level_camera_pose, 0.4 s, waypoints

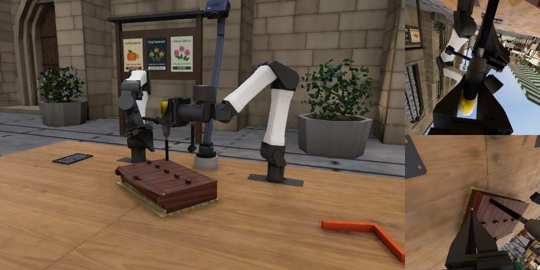R -193 270 1097, 37 88 -30, 84 -45 -31, 2. L -136 159 1059, -79 0 62, -62 1 -79, 29. Camera 368, 0 19 98, 100 -1 0
R452567524537588470584455469002 L466540515421500562438501421029

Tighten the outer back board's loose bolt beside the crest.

R452567524537588470584455469001 L466540515421500562438501421024
